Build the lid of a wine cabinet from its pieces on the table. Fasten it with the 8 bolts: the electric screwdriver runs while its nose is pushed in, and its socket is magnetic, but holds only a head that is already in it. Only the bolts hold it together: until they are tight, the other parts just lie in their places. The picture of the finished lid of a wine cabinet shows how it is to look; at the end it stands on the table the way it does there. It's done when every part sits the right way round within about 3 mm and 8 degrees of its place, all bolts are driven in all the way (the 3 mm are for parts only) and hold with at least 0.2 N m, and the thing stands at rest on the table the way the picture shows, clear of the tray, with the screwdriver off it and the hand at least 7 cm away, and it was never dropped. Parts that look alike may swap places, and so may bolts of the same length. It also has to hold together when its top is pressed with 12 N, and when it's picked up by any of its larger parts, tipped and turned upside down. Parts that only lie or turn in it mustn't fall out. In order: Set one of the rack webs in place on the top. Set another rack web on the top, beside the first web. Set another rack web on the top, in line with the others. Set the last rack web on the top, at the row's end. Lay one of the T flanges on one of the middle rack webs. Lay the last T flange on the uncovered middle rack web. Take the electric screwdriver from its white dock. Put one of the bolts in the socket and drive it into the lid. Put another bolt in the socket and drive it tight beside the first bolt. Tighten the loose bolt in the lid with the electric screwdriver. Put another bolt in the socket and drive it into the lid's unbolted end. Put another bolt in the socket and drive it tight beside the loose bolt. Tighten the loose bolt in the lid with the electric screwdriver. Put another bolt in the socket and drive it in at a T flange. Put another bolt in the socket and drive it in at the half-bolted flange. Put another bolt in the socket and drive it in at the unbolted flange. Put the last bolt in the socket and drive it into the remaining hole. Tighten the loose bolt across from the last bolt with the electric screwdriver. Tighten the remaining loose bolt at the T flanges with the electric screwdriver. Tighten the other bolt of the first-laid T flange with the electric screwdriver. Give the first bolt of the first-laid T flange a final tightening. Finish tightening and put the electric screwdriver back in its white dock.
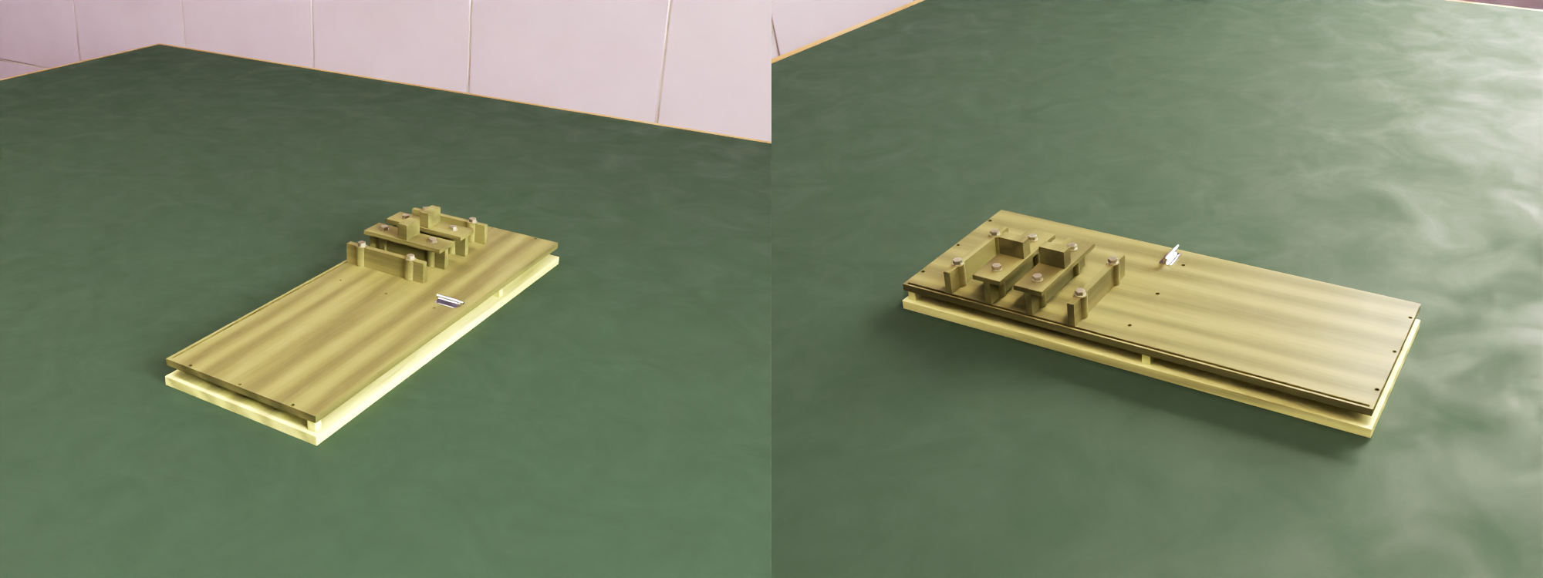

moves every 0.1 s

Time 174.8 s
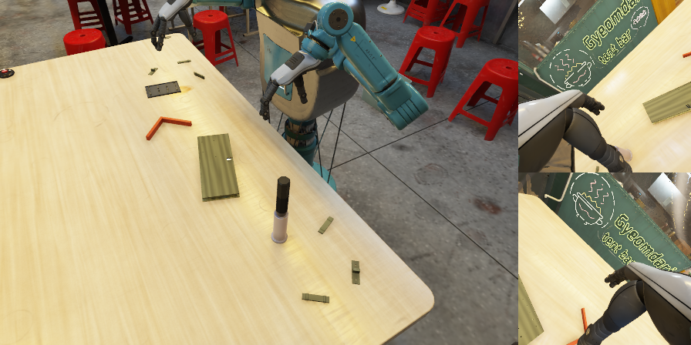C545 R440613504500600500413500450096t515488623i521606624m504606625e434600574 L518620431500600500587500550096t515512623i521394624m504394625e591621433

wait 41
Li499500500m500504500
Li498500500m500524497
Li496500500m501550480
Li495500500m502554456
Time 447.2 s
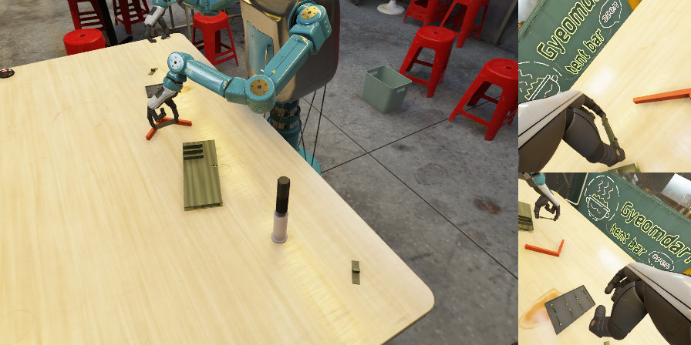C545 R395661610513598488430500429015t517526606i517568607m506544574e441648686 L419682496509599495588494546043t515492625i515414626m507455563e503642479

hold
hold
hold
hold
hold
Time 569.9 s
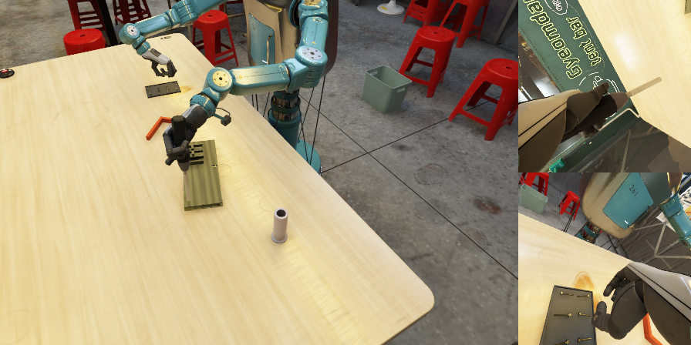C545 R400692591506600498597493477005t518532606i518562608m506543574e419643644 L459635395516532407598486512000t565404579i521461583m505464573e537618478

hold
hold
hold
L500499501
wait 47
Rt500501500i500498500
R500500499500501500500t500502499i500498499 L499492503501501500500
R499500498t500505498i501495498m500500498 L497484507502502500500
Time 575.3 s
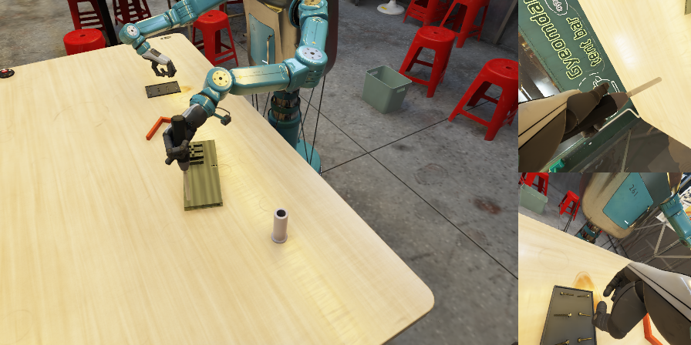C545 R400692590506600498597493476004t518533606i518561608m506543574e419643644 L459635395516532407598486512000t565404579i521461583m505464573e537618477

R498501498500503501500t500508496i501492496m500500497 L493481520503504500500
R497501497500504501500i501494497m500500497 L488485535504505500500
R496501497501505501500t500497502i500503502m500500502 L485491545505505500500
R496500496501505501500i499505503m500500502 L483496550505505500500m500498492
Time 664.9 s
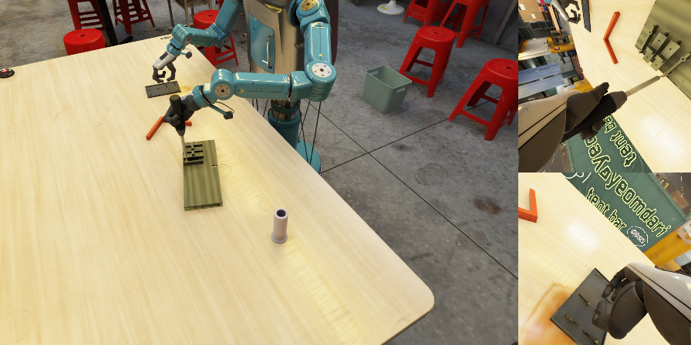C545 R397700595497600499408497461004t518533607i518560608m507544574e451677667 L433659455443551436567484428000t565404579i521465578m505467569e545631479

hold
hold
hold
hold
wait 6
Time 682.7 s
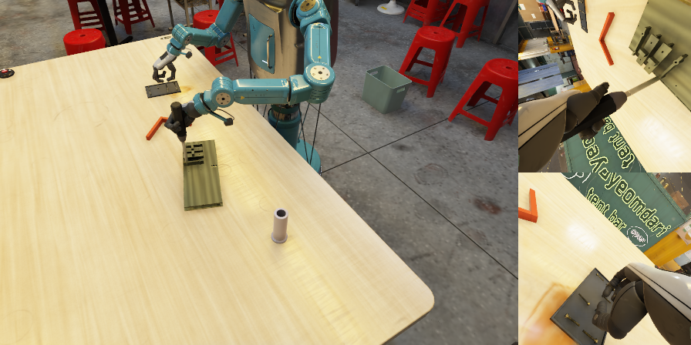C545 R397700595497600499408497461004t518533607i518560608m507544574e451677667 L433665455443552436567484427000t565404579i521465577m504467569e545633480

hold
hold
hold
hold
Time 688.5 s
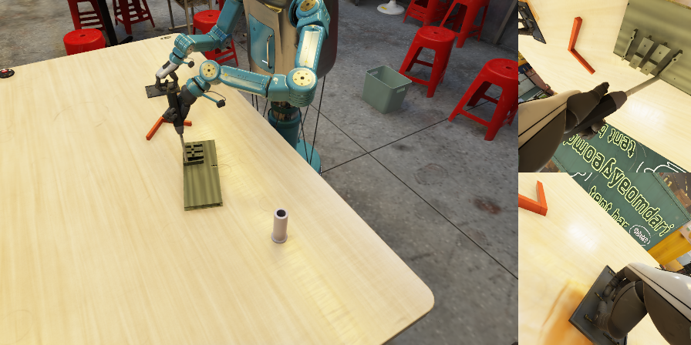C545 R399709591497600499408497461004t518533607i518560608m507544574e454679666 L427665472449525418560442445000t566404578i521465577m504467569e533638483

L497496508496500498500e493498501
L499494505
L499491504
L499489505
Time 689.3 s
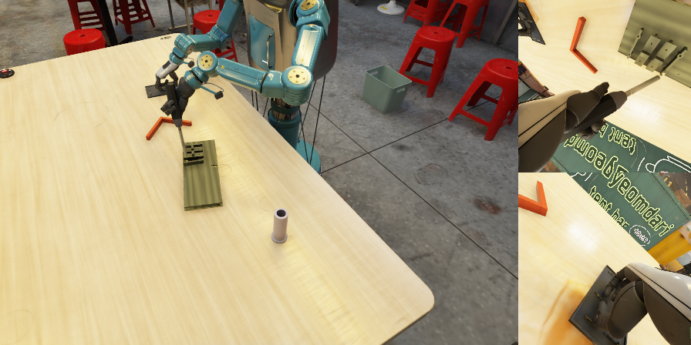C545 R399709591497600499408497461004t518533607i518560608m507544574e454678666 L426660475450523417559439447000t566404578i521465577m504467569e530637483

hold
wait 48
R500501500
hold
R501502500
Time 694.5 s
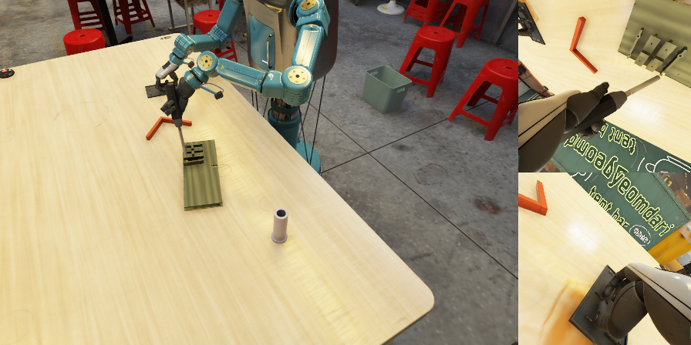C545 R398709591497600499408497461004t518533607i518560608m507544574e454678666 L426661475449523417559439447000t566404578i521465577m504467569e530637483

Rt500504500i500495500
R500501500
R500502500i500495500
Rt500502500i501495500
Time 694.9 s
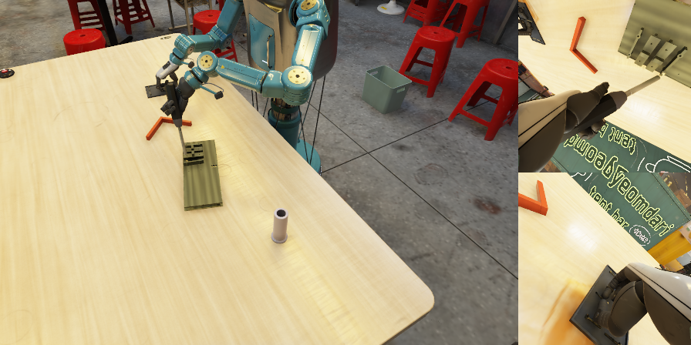C545 R398709591497600499408497461000t518537606i519555608m507544574e454679666 L426660475449523417559439447000t566404578i521465577m504467569e530637483

Ri501495500
Rt500502500
Rt500503500
Rt500501499i500499499m500500499
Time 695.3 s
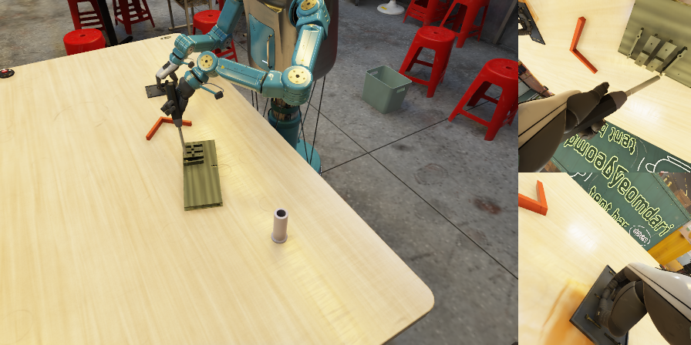C545 R399709591497600499408497461000t518539607i519552608m507544574e454679666 L426660475449523417559439447000t566404578i521465577m504467569e530637483

Rt500502498i500497498m500500497
hold
Rt501503499i501496499m500500497
Rm500500497e513507492
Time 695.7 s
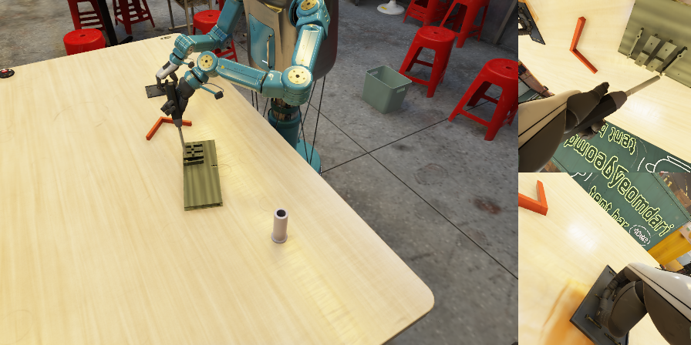C545 R398709591497600499408497461000t518539606i520551607m507544571e454679666 L426660475449523417559439447000t566404578i521465577m504467569e530637483

Rm500500497
Rt500503499m500500497
Rm500500497
Rm500500497
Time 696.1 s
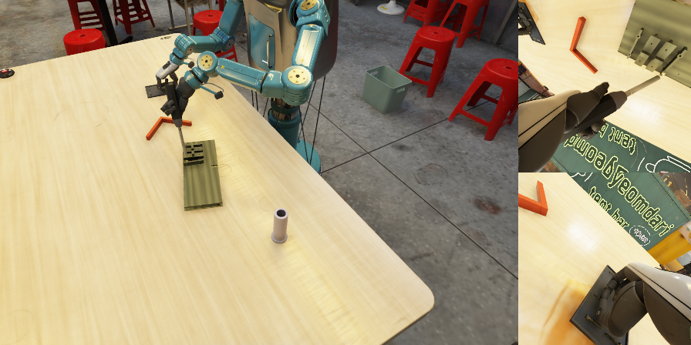C545 R399709591497600499408497461000t518539606i520551608m507544567e457680663 L426660475449523417559439447000t566404578i521465577m504467569e530637483

hold
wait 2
R500501501
R500499501
R500496501i500497498
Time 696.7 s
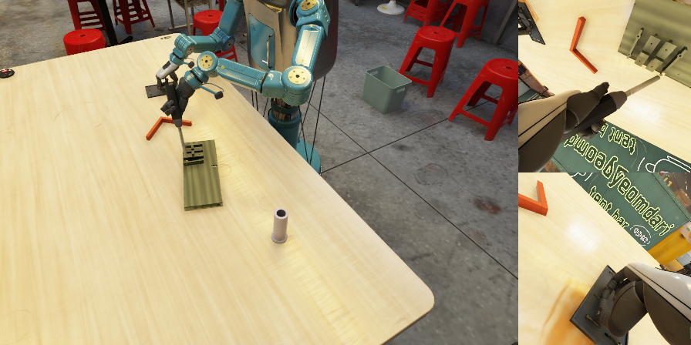C545 R399709591497600499408497461000t518539606i520551608m507544566e457680663 L426661475449523417559439447000t566404578i521465577m504467569e530637483

R500493500m500501499
R500491500m500501498
R500489501t501504498
R500492501
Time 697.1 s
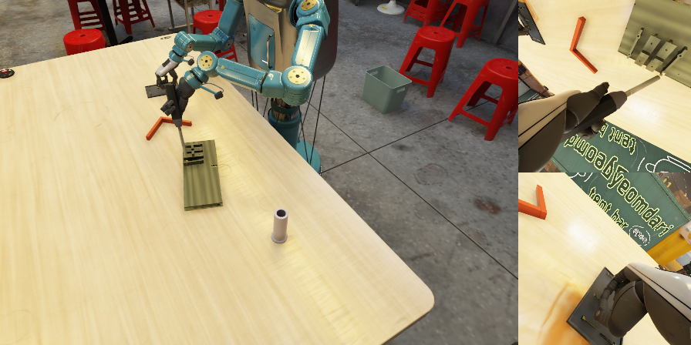C545 R399706591497600499408497461000t518539606i519551608m507545564e456680663 L426660475449523417559439447000t566404578i521465577m504467569e530637483

Rm500500499
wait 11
Rt500503498
hold
Ri501496497
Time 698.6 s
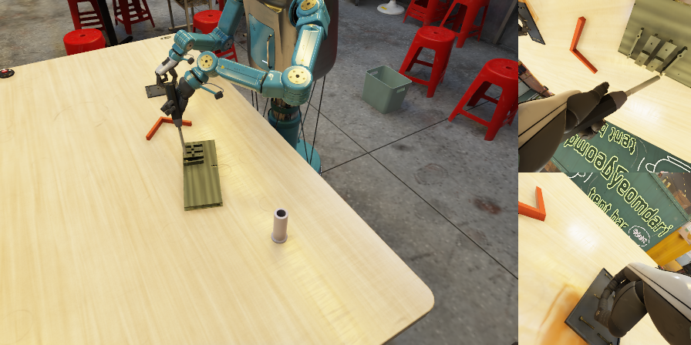C545 R399705592497600499408497461000t518539606i519551608m507545563e456680663 L426661475449523417559439447000t566404578i521465577m504467569e530637483

hold
hold
hold
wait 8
Rt501503499
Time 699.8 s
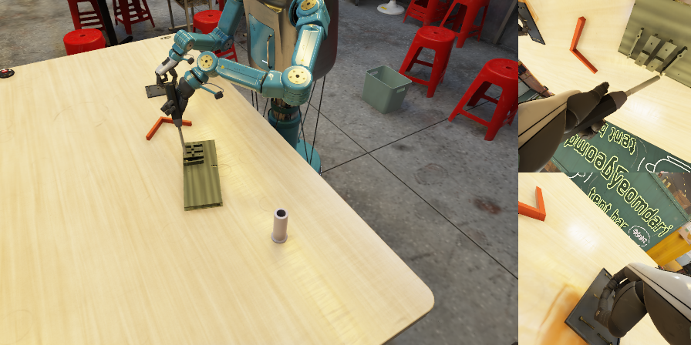C545 R399705592497600499408497461000t518538606i520551608m507545563e456680663 L426661475449523417559439447000t566404578i521465577m504467569e530637483

R500499500
R500493499501498502500 L500496500
R501488498503496503500 L499491500
R503486497506494505500 L498486500502501499500
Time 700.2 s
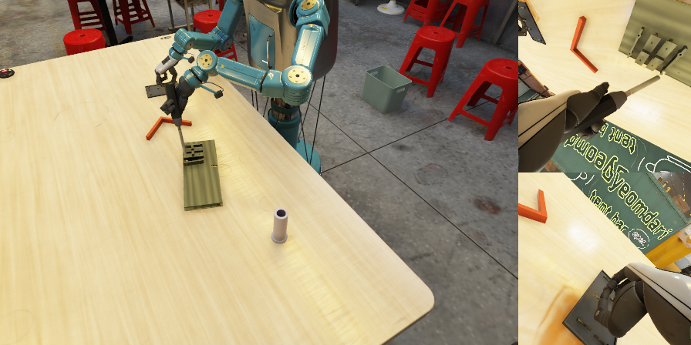C545 R399702591495600500409495459000t518538606i520551608m507545563e455679663 L426659475449523417559439447000t566404578i521465577m504467569e530636483

R504488495507492506500 L497483501504502498500
R505490493508491506500 L495483503506504496500
R507493491508491506500 L493485508508505495500
R508495489508490506500 L491487514509506494500
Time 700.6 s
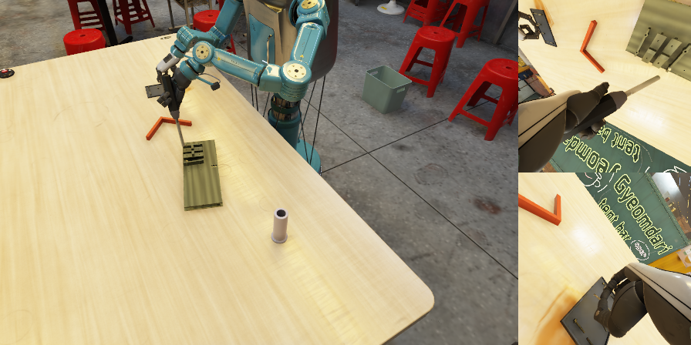C545 R400698589485598510415493447000t518538606i520551608m507545563e452678661 L423653477447531421554441440000t566404578i521465577m504467569e527632482

R509496489508490506500 L490490517510506494500
R509497489508491506500 L489492520510506495500
R509498489508491506500 L488494522509506495500
R509499489508491506500 L488495523509506494500
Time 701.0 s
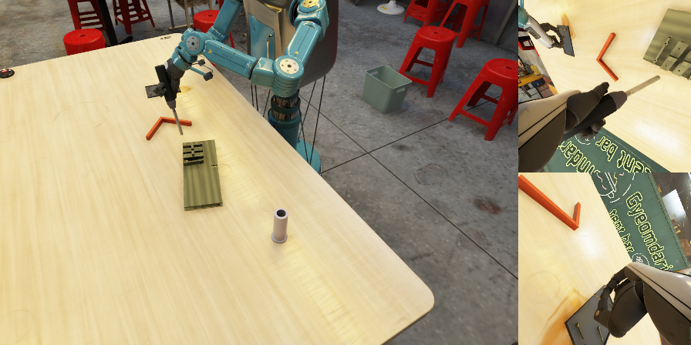C545 R404697585475595519424492435000t518538606i520551608m507545563e450677658 L419650485443545431544446428000t566404578i521465577m504467569e521629484

R509500488507491507500 L488495524509506494500
R510501487507491506500 L487498525510506494500
R511501487508490506500 L486499527510506495500
R511501486508490507500 L486501528509506495500
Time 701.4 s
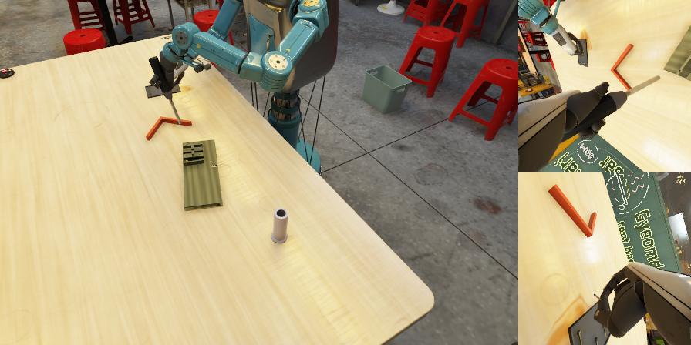C545 R407697580463589525434494425000t518538606i520551608m507545563e449677655 L413650496442558443533453418000t566404578i521465577m504467569e512628487

R511502486508491507500 L487501530509506494500
R511503486508491506500 L487502530509506494500
R511503485508491506500 L487502530509506495500
R512503485507490506500 L488504529509506495500
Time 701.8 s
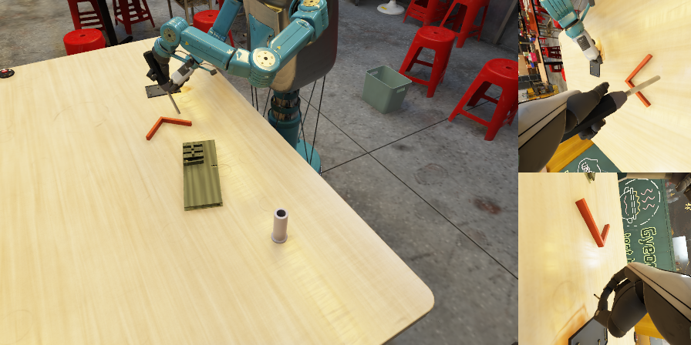C545 R411698574451582529445497416000t518538606i520551608m507545563e449676650 L407652509442569456522462410000t566404578i521465577m504467569e504627493

R512503485507490506500 L489505528509506494500e482497514
R513503485508491506500 L488506528509506494500
R513504485508491507500e498497487 L487506528509506495500
R513504485508491507500 L488507528509506495500
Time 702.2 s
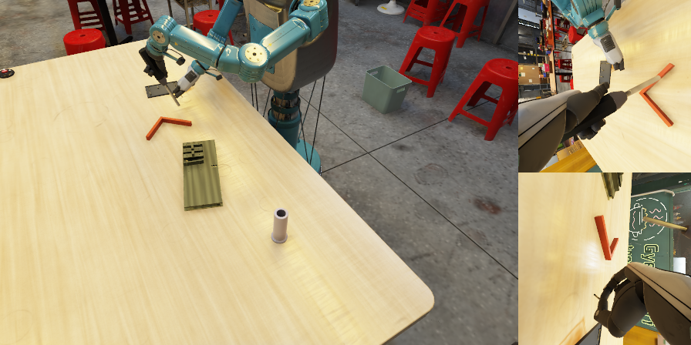C545 R416699568440573531457502410000t518538606i520551608m507545563e449676645 L402655521444578471512472405000t566404578i521465577m504467569e496627499

R512503485508490506500 L490509528509506495500
R513503485508491506500 L491511527509506495500
R513503484507491506500 L492512526509506495500
R514504484507491506500 L494512523508506495500
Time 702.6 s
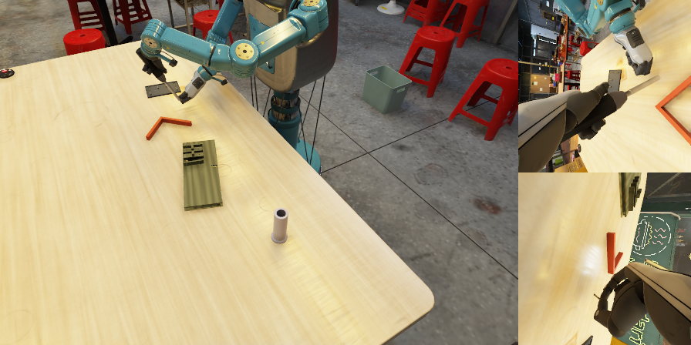C545 R421700561429564530469509405000t518538606i520551608m507545563e449675640 L398660533448584486502484401000t566404578i521465577m504467569e489628508

R514504484508490506500 L496512521508505495500
R514504484508490507500 L497512517507505495500
R514503483508491506500 L498513513506505495500
R513503483507491506500 L500512508506504496500
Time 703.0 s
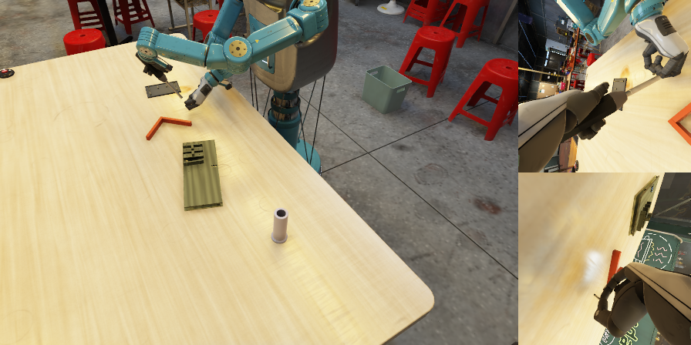C545 R427701554420553526480518404000t518538606i520551608m507545563e451674634 L397665540453588498494495400000t566404578i521465577m504467569e484629515

R513502484506492505500 L502512505505503497500
R511501487505494504500 L504511503503502498500
R507500491504496503500 L505508502
R503500496 L505507502
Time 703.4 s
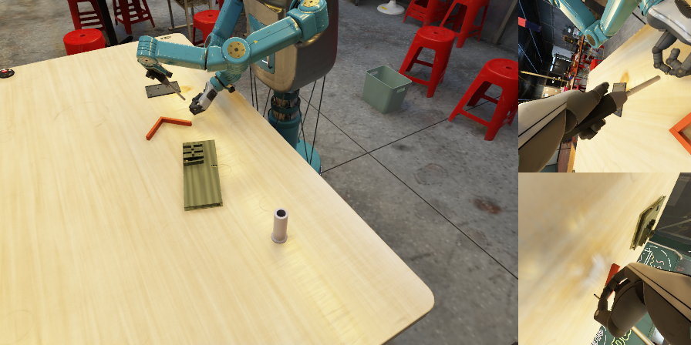C545 R431701548414546523488524404000t518538606i520551608m507545563e453673629 L398670542456589504490500400000t566404578i521465577m504467569e483631517

L506509502
L506508501
L504504500
hold
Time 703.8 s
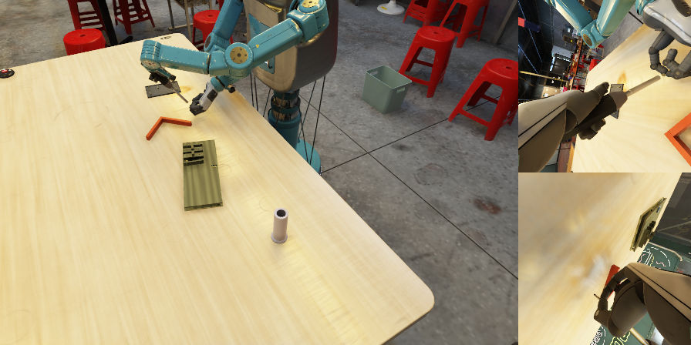C545 R431701548414546522488525404000t518538606i520551608m507545563e453673629 L400673543455589504491500400000t566404578i521465577m504467569e485634515

L501500500
hold
hold
hold
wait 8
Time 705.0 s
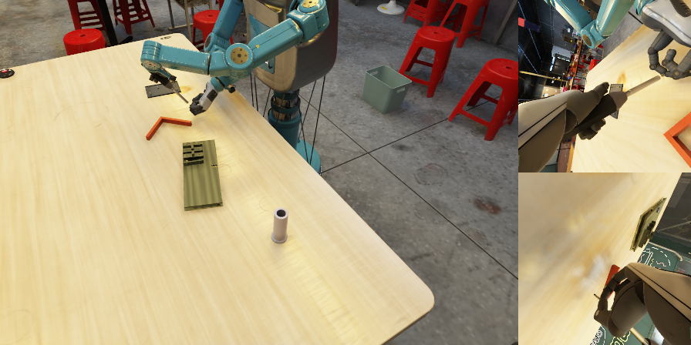C545 R431701548414546522488525404000t518538606i520551608m507545563e453673629 L400674543455589504490500400000t566404578i521465577m504467569e486634515

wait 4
R498497498
R496494497
R497495498
R499497500
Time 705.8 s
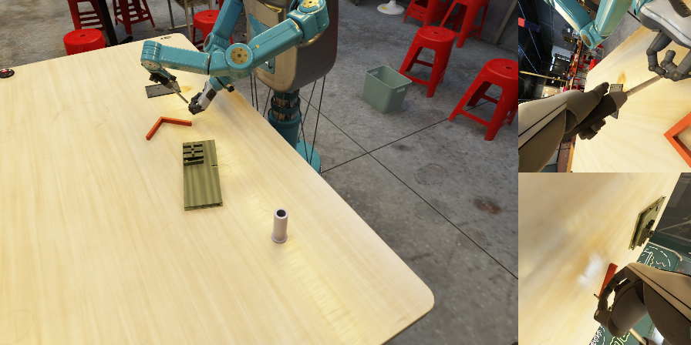C545 R430700548414546522488525404000t518538606i520551608m507545563e453672628 L400674543455589504490500400000t566404578i521465577m504467569e486634515

R500498500
hold
R500498499
R499498500
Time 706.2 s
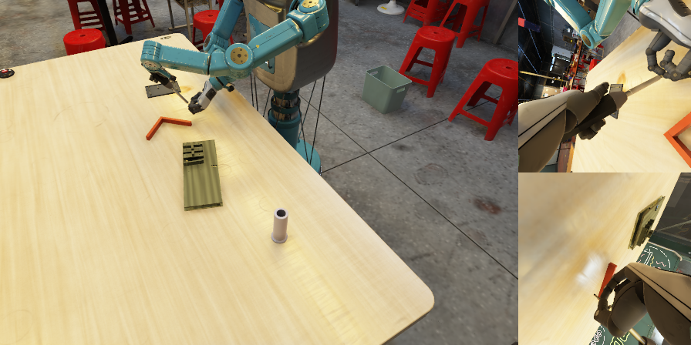C545 R430699547414546522488525404000t518538606i520551608m507545563e452672628 L400674543456589504490500400000t566404578i521465577m504467569e486634515

R499498500
hold
R500499500
R500498500
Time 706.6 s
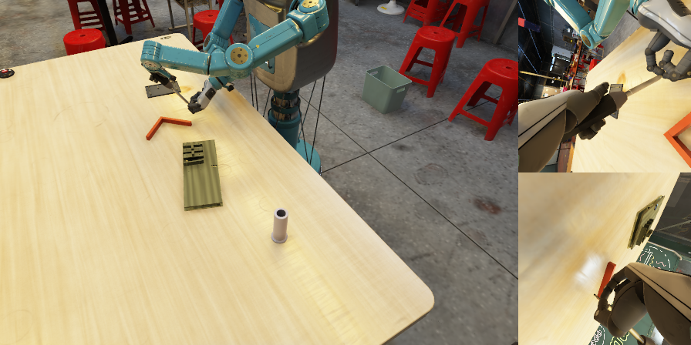C545 R429699547414546522488525404000t518538606i520551608m507545563e452672628 L400674543456589504490500400000t566404578i521465577m504467569e486634515

hold
hold
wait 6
Re528516505
R500499499
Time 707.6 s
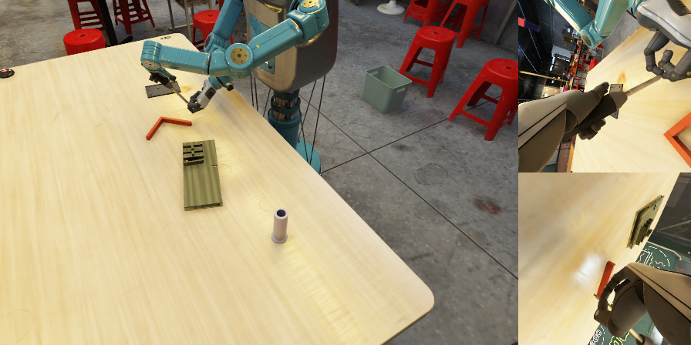C545 R429698547414546522488524404000t518538606i520551608m507545563e456674628 L400674543456589504490500400000t566404578i521465577m504467569e486634515

hold
hold
R500500500i500496497
R500499500
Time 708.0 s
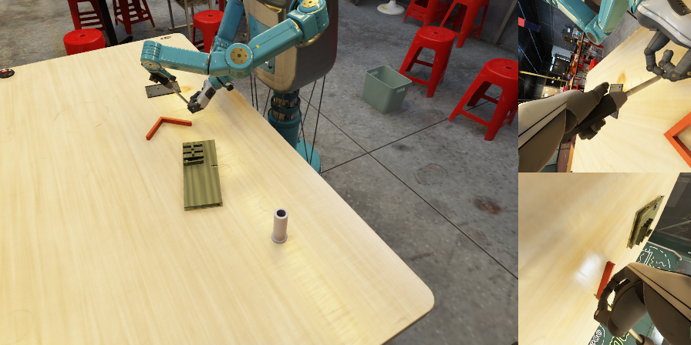C545 R429698547414546522488525404000t518538606i520551608m507545563e459676629 L400674543456589504490500400000t566404578i521465577m504467569e486634515

hold
Lm501497492
hold
R500499500
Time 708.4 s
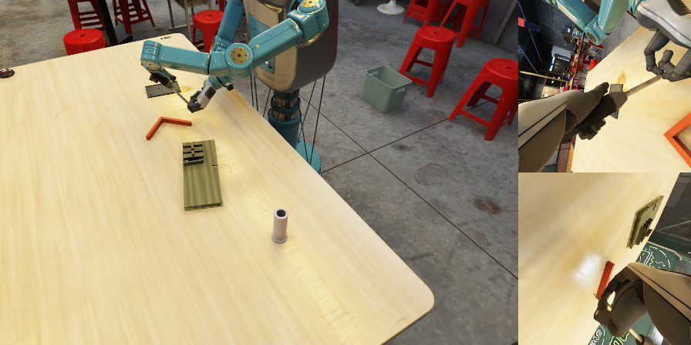C545 R429698547414546522488525404000t519538606i519551608m507545563e459676629 L400674543456590504490500400000t566404578i521465577m505467568e486634515

Lm501497491
hold
hold
R500499500
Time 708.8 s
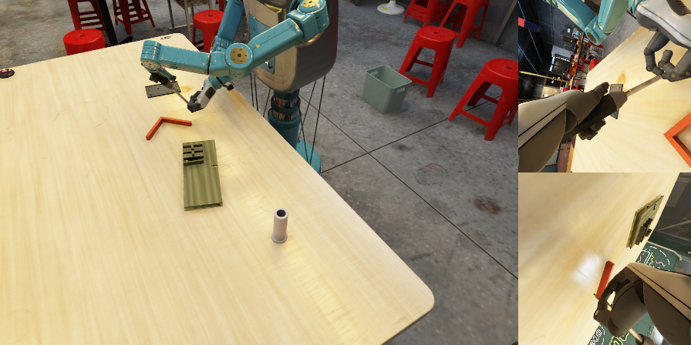C545 R429698547414546522488525404000t519538606i519551608m507545563e459676629 L400674543456590504490500400000t566404578i521466577m505468568e485634515

hold
hold
hold
hold
R500499500
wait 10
Rt499503500
hold
